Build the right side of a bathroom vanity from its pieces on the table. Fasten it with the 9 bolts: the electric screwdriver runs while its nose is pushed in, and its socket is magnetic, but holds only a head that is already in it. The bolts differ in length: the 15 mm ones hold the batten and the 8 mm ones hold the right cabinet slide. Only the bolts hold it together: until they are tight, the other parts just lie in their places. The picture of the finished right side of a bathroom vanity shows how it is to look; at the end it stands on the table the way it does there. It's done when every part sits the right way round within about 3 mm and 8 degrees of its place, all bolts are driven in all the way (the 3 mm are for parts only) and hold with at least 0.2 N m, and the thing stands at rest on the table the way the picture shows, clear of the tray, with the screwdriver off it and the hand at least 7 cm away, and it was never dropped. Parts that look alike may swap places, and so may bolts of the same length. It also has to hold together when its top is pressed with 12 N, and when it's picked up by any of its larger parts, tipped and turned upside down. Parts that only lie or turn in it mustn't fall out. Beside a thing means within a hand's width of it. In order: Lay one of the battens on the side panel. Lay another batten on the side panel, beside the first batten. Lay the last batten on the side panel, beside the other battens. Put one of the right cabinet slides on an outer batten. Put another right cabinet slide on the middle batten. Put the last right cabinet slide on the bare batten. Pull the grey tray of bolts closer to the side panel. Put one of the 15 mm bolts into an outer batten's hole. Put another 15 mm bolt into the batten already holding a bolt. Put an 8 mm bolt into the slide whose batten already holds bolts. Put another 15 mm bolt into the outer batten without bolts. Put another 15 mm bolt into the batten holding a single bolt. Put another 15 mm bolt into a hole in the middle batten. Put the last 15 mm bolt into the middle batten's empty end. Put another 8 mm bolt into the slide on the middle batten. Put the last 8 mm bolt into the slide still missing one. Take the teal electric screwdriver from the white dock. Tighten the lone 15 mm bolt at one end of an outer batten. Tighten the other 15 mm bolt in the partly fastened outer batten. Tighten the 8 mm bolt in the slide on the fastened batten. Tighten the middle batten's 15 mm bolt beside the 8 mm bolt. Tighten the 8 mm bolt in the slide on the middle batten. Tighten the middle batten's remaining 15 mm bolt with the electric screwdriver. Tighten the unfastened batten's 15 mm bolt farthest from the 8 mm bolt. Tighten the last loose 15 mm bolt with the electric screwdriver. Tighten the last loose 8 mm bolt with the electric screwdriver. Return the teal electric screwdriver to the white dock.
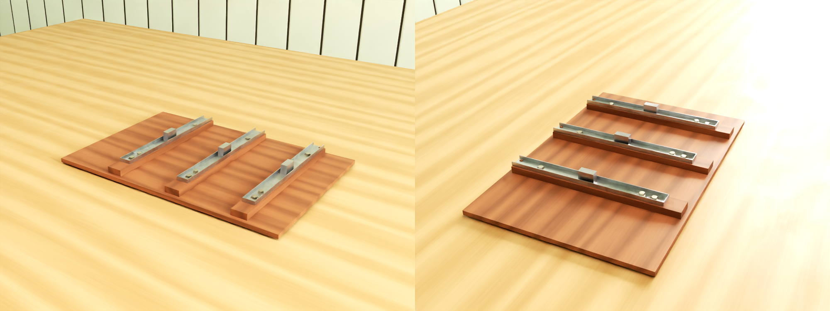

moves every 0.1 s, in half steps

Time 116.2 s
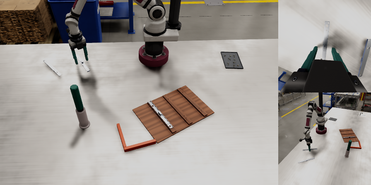C546 R423705513502600499415501448050

R500500500500500500460
R500500500500500500460
R500500500500500500467
hold
hold
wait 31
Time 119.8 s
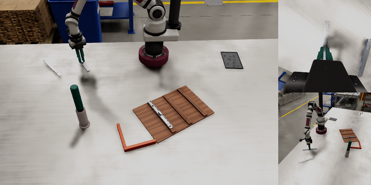C546 R423705513502600499415501448007

R500494500
R501476498
R502456490
R507442466500500500500
R512442439
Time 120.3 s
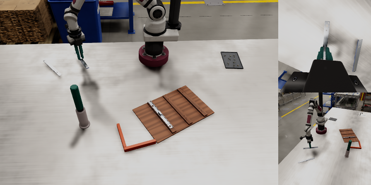C546 R424697510501600500415501448007

R523462414
R531484400
R536496395
R537500398
R538502401
